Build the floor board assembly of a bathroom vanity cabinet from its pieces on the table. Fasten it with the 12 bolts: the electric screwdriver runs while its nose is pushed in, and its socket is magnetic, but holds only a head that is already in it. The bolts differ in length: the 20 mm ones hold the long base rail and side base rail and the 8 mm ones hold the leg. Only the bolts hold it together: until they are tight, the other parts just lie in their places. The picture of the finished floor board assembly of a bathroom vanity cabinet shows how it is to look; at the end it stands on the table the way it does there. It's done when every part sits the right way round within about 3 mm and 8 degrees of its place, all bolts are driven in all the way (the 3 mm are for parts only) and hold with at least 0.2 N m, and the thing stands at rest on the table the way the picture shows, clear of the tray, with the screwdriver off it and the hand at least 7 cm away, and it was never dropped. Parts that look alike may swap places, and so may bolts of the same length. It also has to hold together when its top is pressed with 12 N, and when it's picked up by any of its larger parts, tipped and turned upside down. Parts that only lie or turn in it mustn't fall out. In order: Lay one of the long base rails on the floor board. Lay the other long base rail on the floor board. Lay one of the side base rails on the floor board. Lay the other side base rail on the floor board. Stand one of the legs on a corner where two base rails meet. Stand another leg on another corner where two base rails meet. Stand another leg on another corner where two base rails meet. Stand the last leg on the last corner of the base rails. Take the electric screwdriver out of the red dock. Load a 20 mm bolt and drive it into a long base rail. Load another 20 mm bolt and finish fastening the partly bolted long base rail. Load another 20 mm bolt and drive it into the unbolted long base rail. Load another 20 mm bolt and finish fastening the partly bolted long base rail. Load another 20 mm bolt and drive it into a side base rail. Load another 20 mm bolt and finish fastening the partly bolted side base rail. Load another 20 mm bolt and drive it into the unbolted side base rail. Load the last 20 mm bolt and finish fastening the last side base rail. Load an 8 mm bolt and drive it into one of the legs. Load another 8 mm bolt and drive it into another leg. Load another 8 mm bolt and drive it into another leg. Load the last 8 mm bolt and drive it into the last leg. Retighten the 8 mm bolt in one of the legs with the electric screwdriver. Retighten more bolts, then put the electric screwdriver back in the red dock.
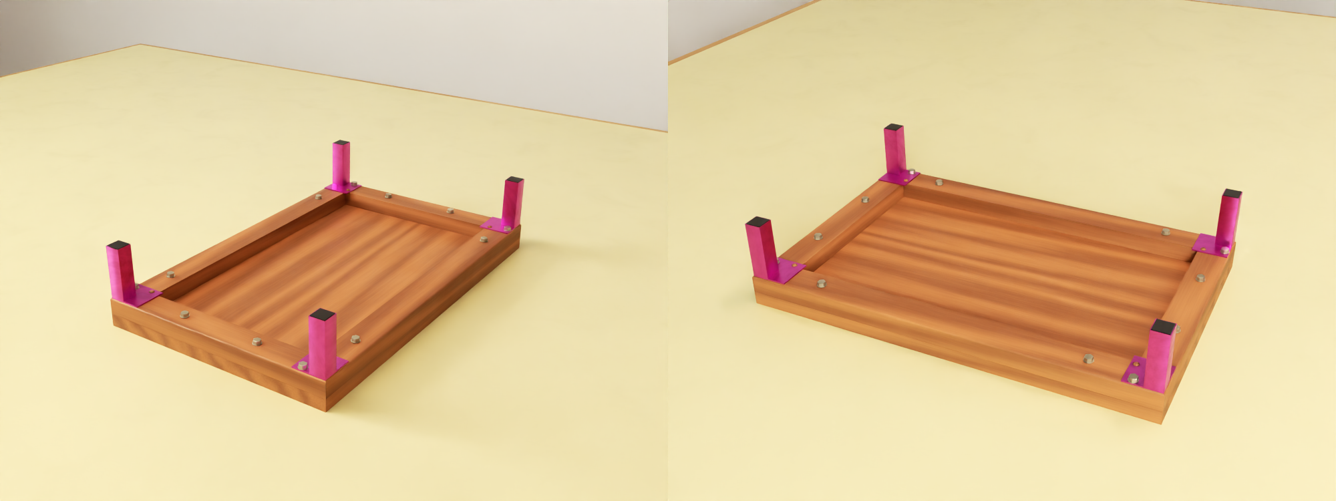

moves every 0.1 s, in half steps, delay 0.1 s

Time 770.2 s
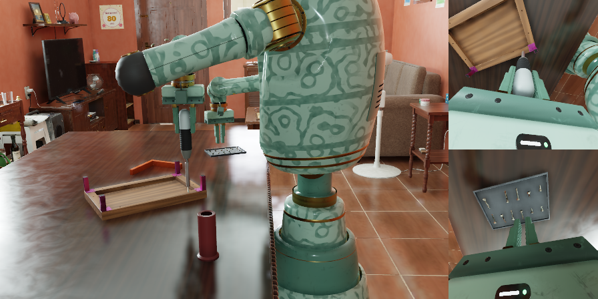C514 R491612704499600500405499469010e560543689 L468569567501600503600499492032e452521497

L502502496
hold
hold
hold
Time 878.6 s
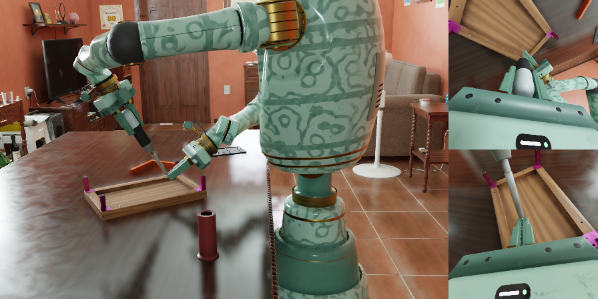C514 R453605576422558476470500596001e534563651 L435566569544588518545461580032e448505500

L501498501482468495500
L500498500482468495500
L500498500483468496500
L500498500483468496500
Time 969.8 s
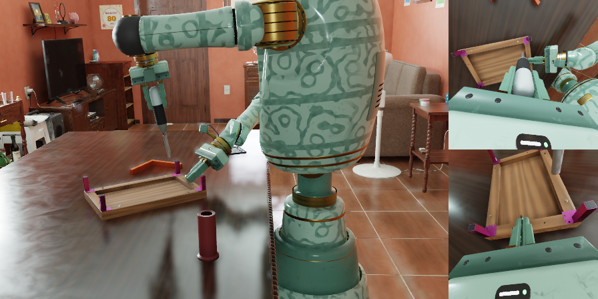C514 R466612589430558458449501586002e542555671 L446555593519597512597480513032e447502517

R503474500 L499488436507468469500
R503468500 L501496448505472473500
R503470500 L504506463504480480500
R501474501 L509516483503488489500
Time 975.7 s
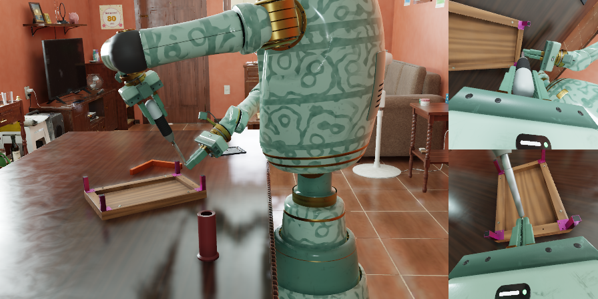C514 R467602590430558459449501586002e540551674 L449561579539588527580453537032e449510497

L501502504512526508500
L500502500515532508500
L500502497517534509500
L504502496517534509500
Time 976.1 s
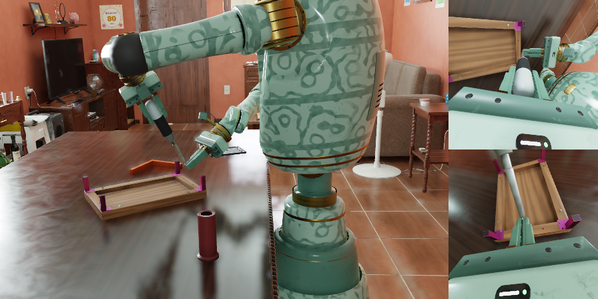C514 R467602590430558459449501586002e540551674 L449562579540587527587454519032e449512497

L507500496514532509500
R500494500 L507500502514534509500
L505500506514534509500
L503502506515534508500
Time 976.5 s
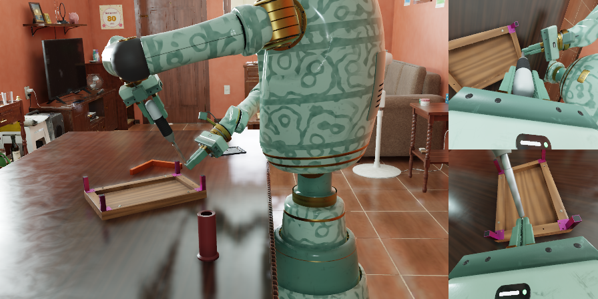C514 R467602590430558459449500586002e540551674 L449562579541587527591460492032e450514497

L498504504515534508500
L499504499517534509500
L502504496517532509500
L504502496517532509500
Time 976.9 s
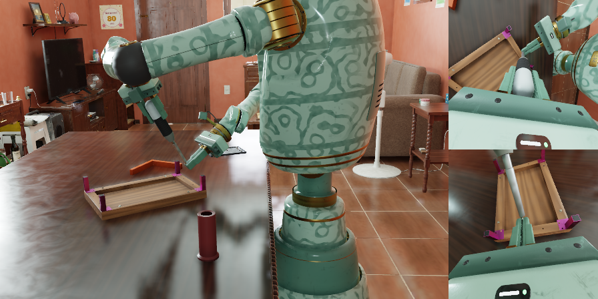C514 R467602590430558459449501586002e540551674 L448562580542587526588468464032e450516498

L506502497515534511500
L504502499514534509500
L503502500514534509500
L501502501514534509500
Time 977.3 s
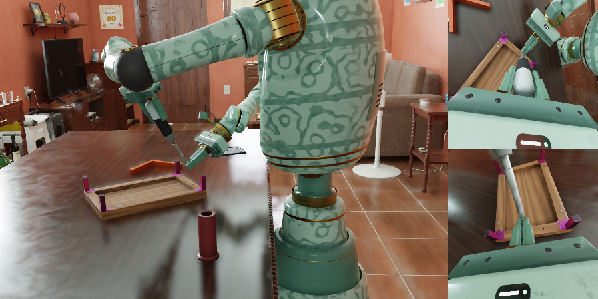C514 R467602590430558459449501586001e540551674 L448562579543586526578480440032e451519498

L501502501514534509500
L503502500517532509500
L503502500517534509500
L503502500515534511500
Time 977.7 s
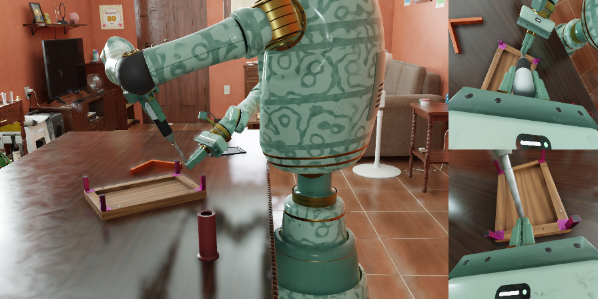C514 R466602590430558459449500586002e540551674 L448562580544586525561492421032e451521499

L503502500514530509500
L503504500507518505500
hold
L503502500
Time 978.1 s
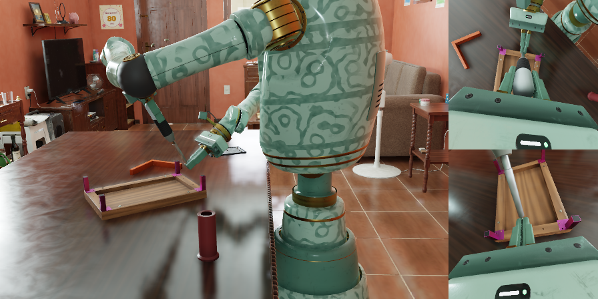C514 R467602590430558459449500586002e540551674 L448562580544586524544503410032e452523500

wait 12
L501502499
L500500497
hold
L501502499
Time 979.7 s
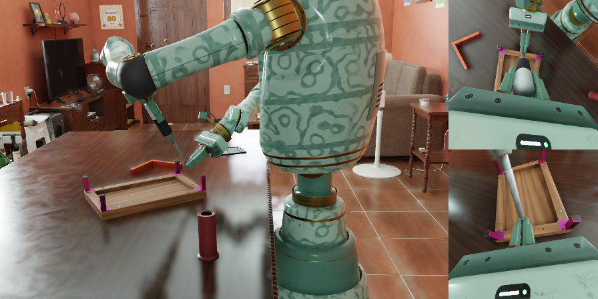C514 R466601590430558459449500586002e540551674 L448562580544586524544503410032e452522500

L503504500499496499500
L504502502493484495500
L506500503488472492500
L503500503485466492500
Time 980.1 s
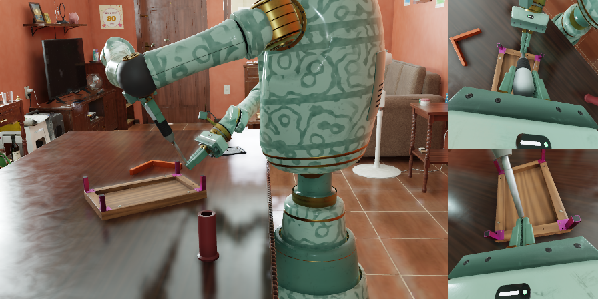C514 R467601590430558459449501586002e540551674 L448562580544586525551499414032e452522499

L500502503486466491500
L499504499486466491500
L500504497485466492500
L504502496485466492500
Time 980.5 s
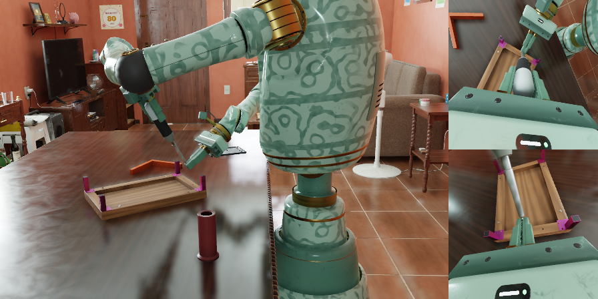C514 R466602590430558459449500586001e540551674 L448562579544586526570485430032e451520499

L506500497485466492500
L507500502483466491500
L504498504483466491500
L503500506486468491500
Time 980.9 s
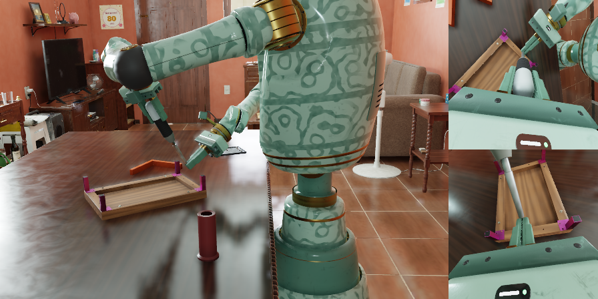C514 R467601590430558459449500586001e540551674 L449562579542587526584474453032e451518497

L500500503486466491500
L500500500486466491500
L500500500486466491500
L501500499486466491500
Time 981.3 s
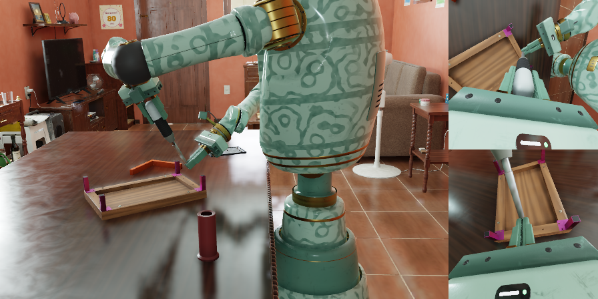C514 R466601590430558459449500586002e540551674 L449562579542587527590463478032e450515498

L503498500485466492500
L503498500485466492500
L501498501486468491500
L501498501486468491500
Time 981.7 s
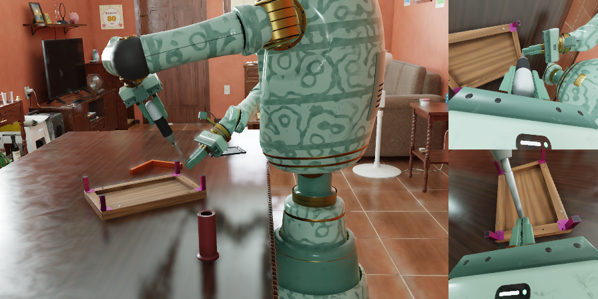C514 R466601590430558459449500586002e540551674 L449562579541587527590456506032e450513497

L501498501485466492500
L503498500485466492500
L501498501488470492500
L500500500
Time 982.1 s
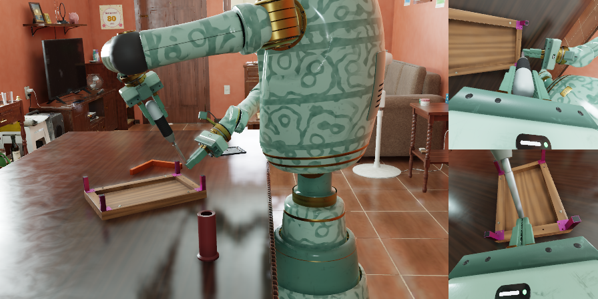C514 R466601590430558459449500586001e540551674 L449562579539588527582453533032e449511497

L500500500500496500500
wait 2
R501498499
L501498501
hold
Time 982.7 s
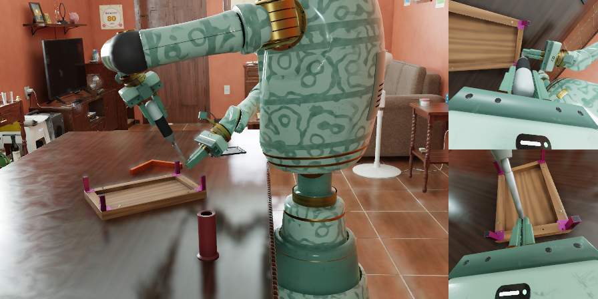C514 R466601590430558459450500586002e540551674 L449562579540588527580453537032e449510497

hold
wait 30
R501500499500500500514
R501500499500500500512
hold
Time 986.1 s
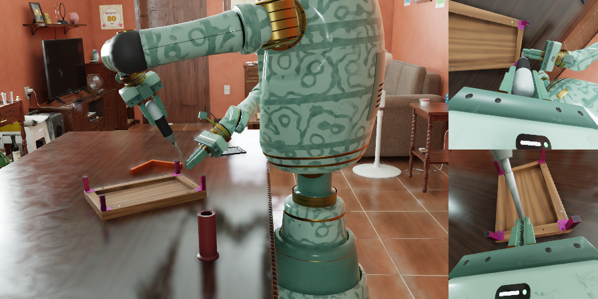C514 R466601589430558459449501586016e540551674 L449562579539588527580453537032e449510497

hold
R501498501
R503496503
R508494506
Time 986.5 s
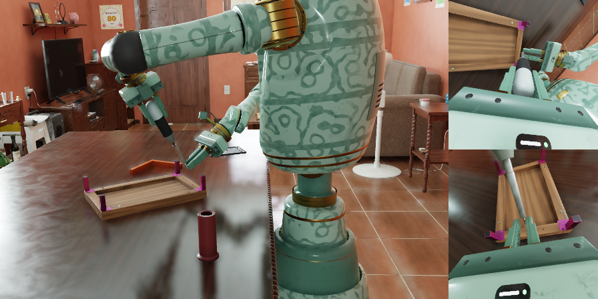C514 R467601590430558459449501586014e540551674 L449562579539588528580453537032e449510497

R515490511500502500500
R520486519499506499500 L500498497
R524488541496514493500 L495496494499502501500
R524494562495522486500 L488496490498504504500
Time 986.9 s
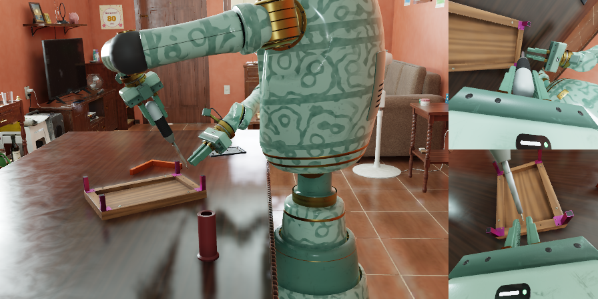C514 R470599593429559461453502588014e543550677 L449562579539588527580453537032e449510497

R519500583492532480500 L479496484498508507500
R516508594491538476500 L471496477498512510500
R517510601490542474500 L460494471498514513500
R519510607488546473503 L453492464495516515500
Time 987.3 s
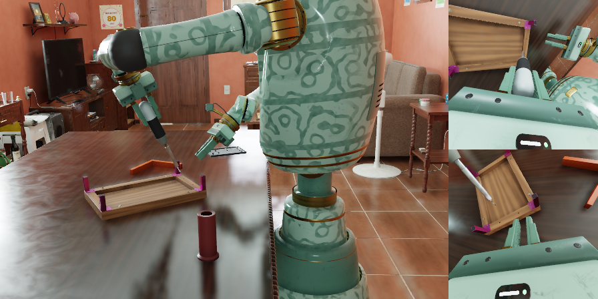C514 R474600612431568474477513596014e551546684 L444562575535591523585459532032e449509496

R521510606490546471500 L452492462494518517500
R522508604490544471495 L449492462495520518500
R524508603491544473500 L448492464496520517500
R525508602491546473500 L448492464496518517500
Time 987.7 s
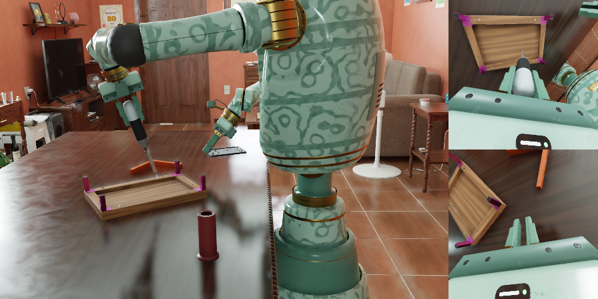C514 R479601635441580490514522596012e559539691 L432560567526595515594471520032e449506495

R528508602490546471500 L449492462495518518500
R530508600488544473500 L451492461495518518500
R530506600488544473500 L449492462495520518500
R528506599490544471503 L449492465495518518500
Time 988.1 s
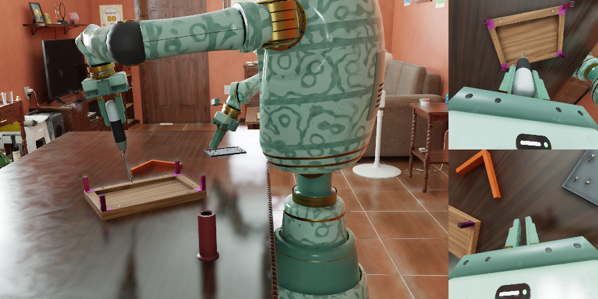C514 R485603657457590500550523583012e565530696 L421559558514599509599485507032e449505493

R527506597490544471500 L455498468495516515500
R527506597490544471495 L462504473495514513500
R528506596490544471500 L471514480497512511500
R528506596490544471500 L479516486500508508500
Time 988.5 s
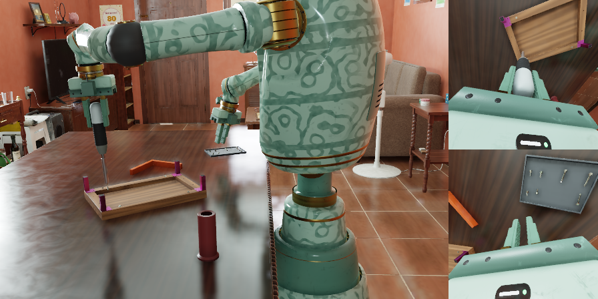C514 R491605679478598503579516560015e567524699 L411560552504600504600496496032e450505492

R527508592491542473504 L489518491
R523512585493536477500 L496516496499502501500
R516516564494528481500 L499514499
R511518542496520487500 L500508500
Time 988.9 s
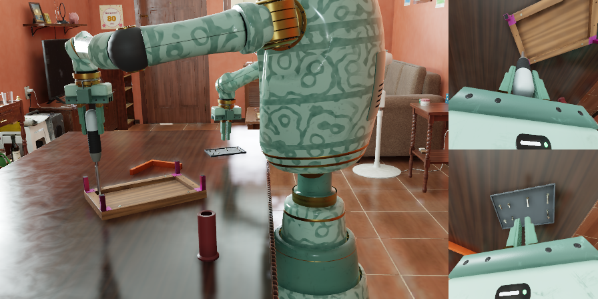C514 R496607698497600499594503533009e566522700 L409564551502600503600499492032e450508491

R505516523
R502514511501504499500
R501508501
R501502499500500500500
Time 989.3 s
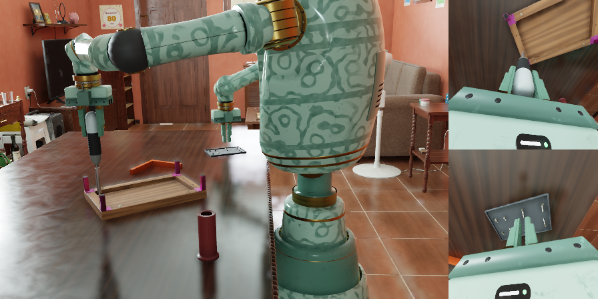C514 R497611702502600498597499526009e563524699 L408565551502600503600499492032e450509492

hold
hold
hold
hold
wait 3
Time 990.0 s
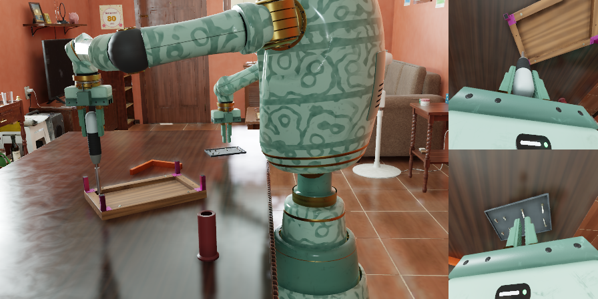C514 R497611702502600498596499526009e563524699 L408565551502600503600499492032e450509492

hold
hold
hold
hold
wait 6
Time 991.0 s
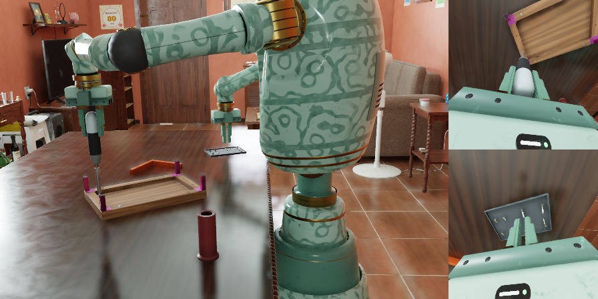C514 R497611702502600498596499526009e563524699 L408565551502600503600499492032e450509492

hold
hold
hold
hold
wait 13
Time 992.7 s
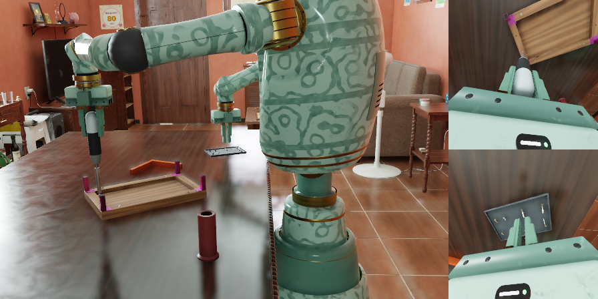C514 R497611702502600498596499526009e563524699 L408565551502600503600499492032e450509492

hold
hold
hold
hold
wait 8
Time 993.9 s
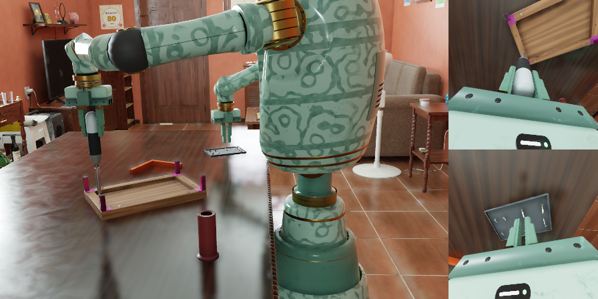C514 R497611702502600498596499526009e563524699 L408565551502600503600499492032e450509492

hold
hold
hold
hold
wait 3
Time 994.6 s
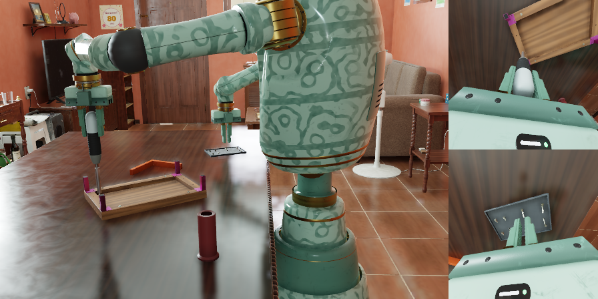C514 R497611702502600498596499526009e563524699 L408565551502600503600499492032e450509492

hold
hold
hold
hold
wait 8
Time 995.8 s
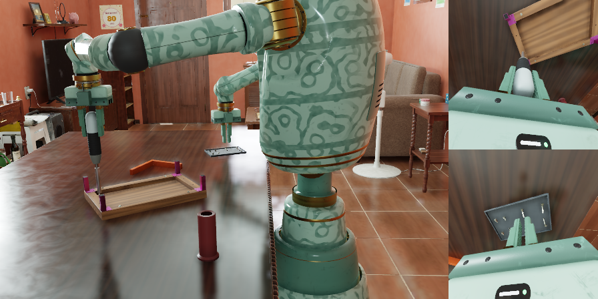C514 R497611702502600498596499526009e563524699 L408565551502600503600499492032e450509492

hold
hold
hold
hold
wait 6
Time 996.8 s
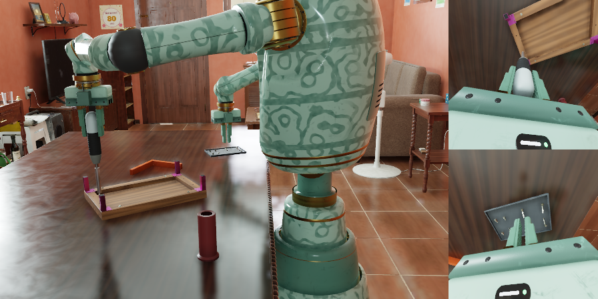C514 R497611702502600498596499526009e563524699 L408565551502600503600499492032e450509492

hold
hold
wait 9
L500500497
L499504496
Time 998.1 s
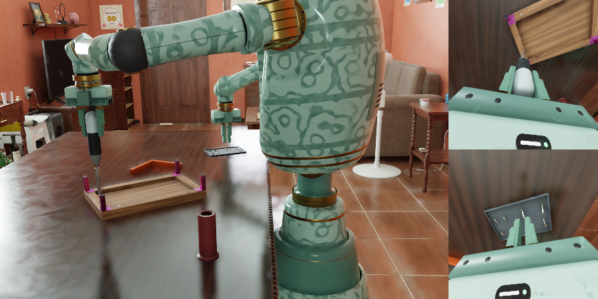C514 R497611702502600498596499526009e563524699 L408565551502600503600499492032e450509492

L499506493
L500506494
L500504497
L501502499
